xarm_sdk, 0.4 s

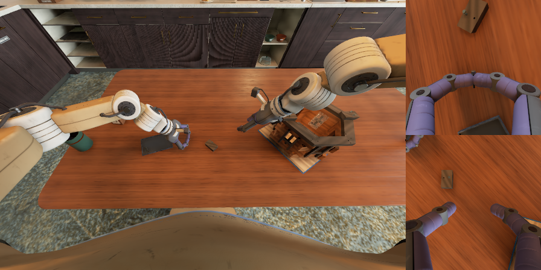R 426 -164 182, 34 33 -88, 71 -71 0, 48, tips 0 -32 146, 0 32 146. L 436 65 56, 21 -47 -86, -93 17 -32, 0, tips 0 7 129, 0 -6 130. Base. Head 0 55. Camera 95 -1 584, 57 0 -82, 0 -100 0
right.set_servo_cartesian([426.4, -163.7, 182.3, 179.7, -28.5, 45.3])
right.set_gripper_position(322)
right.move_thumb(0.0, -32.5, 145.7)
right.move_index(0.0, 31.9, 146.4)
left.set_servo_cartesian([436.3, 64.6, 56.4, -159.5, -23.5, -108.9])
left.set_gripper_position(0)
left.move_thumb(0.0, 7.0, 129.3)
left.move_index(0.0, -6.2, 130.0)
base.move(0.0, 0.0, 0.0)
head.move(0.0, 55.1)

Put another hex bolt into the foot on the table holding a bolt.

right.set_servo_cartesian([426.5, -163.7, 182.2, 179.6, -28.4, 45.3])
right.set_gripper_position(323)
right.move_thumb(0.0, -32.9, 146.3)
right.move_index(0.0, 32.2, 145.9)
left.set_servo_cartesian([434.7, 29.9, 60.2, -159.4, -35.6, -98.9])
left.move_thumb(0.0, 4.0, 128.3)
left.move_index(0.0, 0.3, 126.5)
base.move(0.0, 0.2, 0.0)
head.move(0.1, 55.1)
